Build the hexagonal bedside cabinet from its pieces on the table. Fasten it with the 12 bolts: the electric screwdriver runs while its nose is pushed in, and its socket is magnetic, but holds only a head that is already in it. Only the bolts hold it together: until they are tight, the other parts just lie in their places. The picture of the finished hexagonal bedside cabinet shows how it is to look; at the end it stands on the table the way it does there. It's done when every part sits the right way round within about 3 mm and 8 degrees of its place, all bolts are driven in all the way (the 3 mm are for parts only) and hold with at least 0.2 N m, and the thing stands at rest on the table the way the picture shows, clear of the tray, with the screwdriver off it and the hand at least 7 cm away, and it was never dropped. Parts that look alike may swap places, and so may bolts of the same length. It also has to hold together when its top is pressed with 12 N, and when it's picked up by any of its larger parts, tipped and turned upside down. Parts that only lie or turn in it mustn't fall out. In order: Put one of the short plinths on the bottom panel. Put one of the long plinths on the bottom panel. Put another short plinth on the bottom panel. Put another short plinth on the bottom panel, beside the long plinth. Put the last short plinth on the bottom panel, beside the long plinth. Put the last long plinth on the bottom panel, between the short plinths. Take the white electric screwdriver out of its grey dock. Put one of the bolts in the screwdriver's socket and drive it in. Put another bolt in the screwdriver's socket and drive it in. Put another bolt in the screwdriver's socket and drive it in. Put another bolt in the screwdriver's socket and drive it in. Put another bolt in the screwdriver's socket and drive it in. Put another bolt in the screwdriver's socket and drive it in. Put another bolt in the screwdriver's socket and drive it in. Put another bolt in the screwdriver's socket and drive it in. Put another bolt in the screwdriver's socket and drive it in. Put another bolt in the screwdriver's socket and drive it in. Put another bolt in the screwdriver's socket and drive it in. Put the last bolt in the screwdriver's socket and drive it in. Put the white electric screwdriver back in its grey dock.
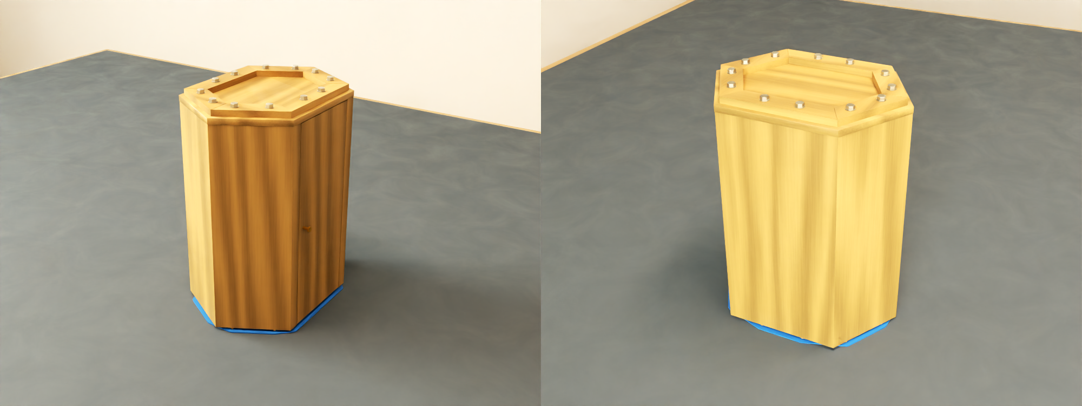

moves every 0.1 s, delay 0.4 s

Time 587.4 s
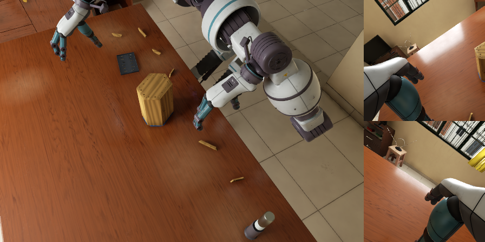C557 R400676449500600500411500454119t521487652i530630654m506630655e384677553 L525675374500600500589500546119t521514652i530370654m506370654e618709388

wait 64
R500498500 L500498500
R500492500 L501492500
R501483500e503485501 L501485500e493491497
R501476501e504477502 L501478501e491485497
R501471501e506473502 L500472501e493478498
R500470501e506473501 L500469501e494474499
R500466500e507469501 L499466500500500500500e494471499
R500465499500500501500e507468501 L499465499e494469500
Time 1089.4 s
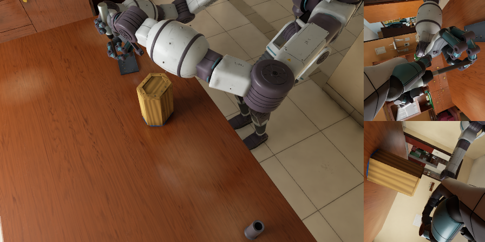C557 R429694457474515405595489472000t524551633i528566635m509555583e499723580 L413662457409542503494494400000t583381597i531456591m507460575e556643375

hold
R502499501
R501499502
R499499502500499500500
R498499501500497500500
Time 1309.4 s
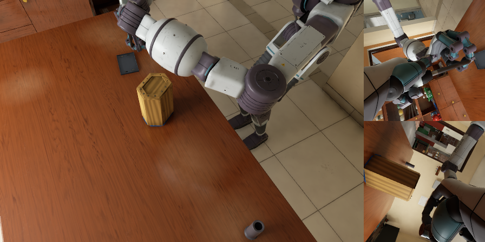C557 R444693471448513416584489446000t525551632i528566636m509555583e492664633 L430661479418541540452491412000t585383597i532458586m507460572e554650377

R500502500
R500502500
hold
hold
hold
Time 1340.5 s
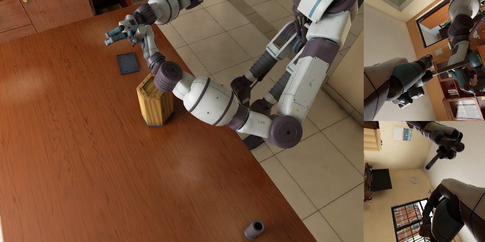C557 R417687472415524453522435427000t524551633i528566635m509555579e511721611 L441657450405493529471543415000t585383597i532458586m507460572e586705377

R512504510507484510500 L502487507491502500500
R513504509507484510500 L502487514488503501500
R512503508508483510500 L503487520485504501500
R512503508508483511500 L502491526483505501500
R512502508508483511500 L501494529482505501500
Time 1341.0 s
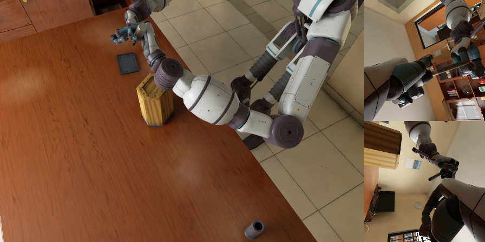C557 R425688476427515434553452430000t524551633i528566635m509555579e503695630 L442654451405493530470539413000t585383597i532458586m507460572e585703375

R513504507507483511500 L500500532482505501500
R513503506507484511500 L499503531483505501500
R514504505508484510500 L498508526484504501500
R513503504508484511500 L497511521486504501500
R513503502508484511500 L497512515489503500500
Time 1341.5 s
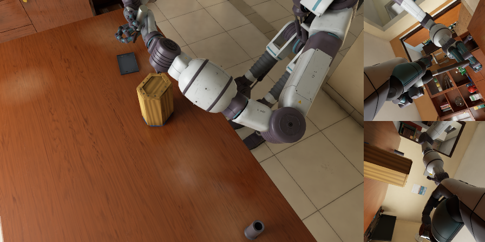C557 R432690479445511417578473444000t524551633i528566635m509555579e498677635 L443650463407498537463513408000t585383597i532458586m507460572e579685369

R513504501508484511500 L497511510492502499500
R512504499508484511500 L497508504495501499500
R512505496508484511500 L499505501
R509505493507484510500 L499503500
R507504490507485510500
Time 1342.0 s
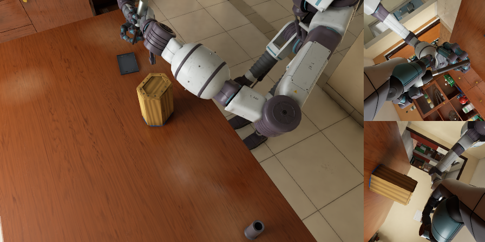C557 R440692481467513407594496466000t524551633i528566635m509555579e494671633 L441655475410505543457490410000t585383597i532458586m507460572e571672369

R504503488506488509500
R503502488505491507500
R501502491503494504500 L501499500
R500500493502497502500
R500501496
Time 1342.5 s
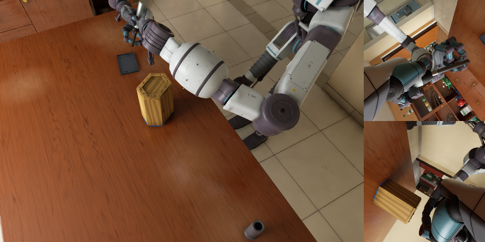C557 R445695479489520403598517493000t524551633i528566635m509555579e488669625 L441658476410506543456487411000t585383597i532458586m507460572e569671370

hold
hold
hold
hold
hold
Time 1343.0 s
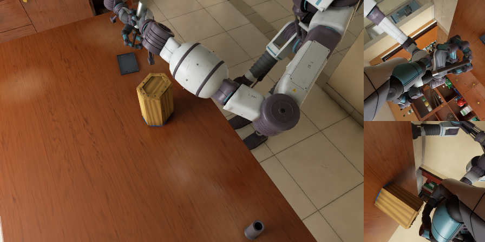C557 R446696475495523403598522500000t524551633i528566635m509555579e484668619 L441658476410506543456487411000t585383597i532458586m507460572e569671370

L500499500499500500500
hold
R500500500500499500500
hold
hold
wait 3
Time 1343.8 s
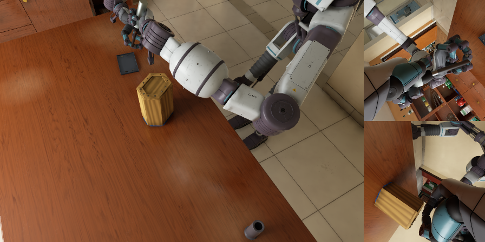C557 R446696475496523403598522501000t524551633i528566635m509555579e484668619 L441657476410506543456487411000t585383597i532458586m507460572e569671370

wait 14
R499499499501498500500
R497498498502495500500
R495498497503491499500
R494499496504489499500
R494499495504488499500
R494498494504488499500
R496498495503491499500
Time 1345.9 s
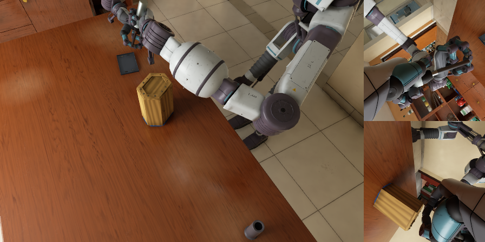C557 R445695474500525403597522506000t524551633i528566635m509555579e483668617 L441657476410506543456487411000t585383597i532458586m507460572e569671370

R499497496502495500500
R501497499
R501497500
R500498500
R501499498
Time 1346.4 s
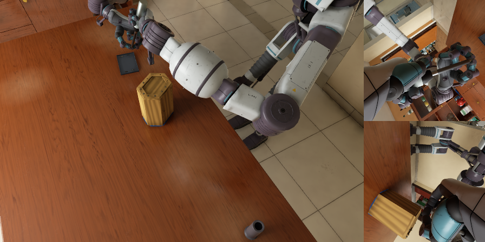C557 R443695472519530407595519525000t524551633i528566635m509555579e476668603 L441658476410506543456487411000t585383597i532458586m507460572e569671370

R501499498
hold
R500499500
hold
hold
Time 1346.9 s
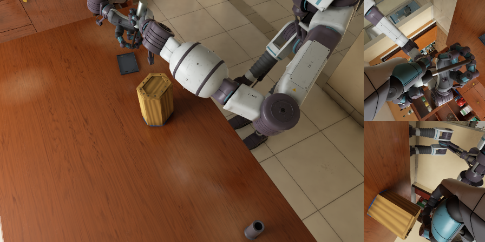C557 R444694472519531407595519526000t524551633i528566635m509555579e476668602 L441657476410506543456487411000t585383597i532458586m507460572e569671370

hold
hold
hold
hold
hold
hold
hold
hold
R501499500
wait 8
R500500499
hold
hold
hold
R500499500
hold
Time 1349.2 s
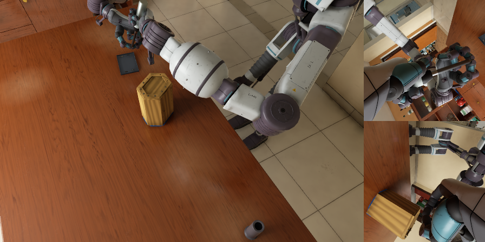C557 R444694471519531407595519526000t524551633i528566635m509555579e476667602 L441657476410506543456487411000t585383597i532458586m507460572e569671370

hold
hold
hold
hold
R501500500 L501500500500500499500
hold
hold
L500499500
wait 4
